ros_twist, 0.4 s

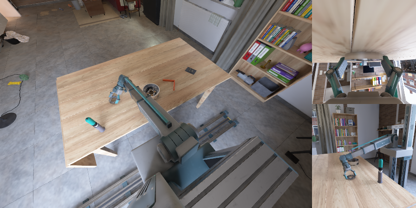R 696 219 13, -22 73 -65, -96 -29 -1, 89. Base. Camera 14 136 844, 45 -26 -85, -50 -87 0

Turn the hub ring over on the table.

twist: {linear: {x: 0.002, y: -0.001, z: 0.000}, angular: {x: 0.01, y: -0.01, z: 0.00}}
gripper: {position: 0.096}
cmd_vel: {linear: {x: 0.000, y: 0.000}, angular: {z: 0.000}}
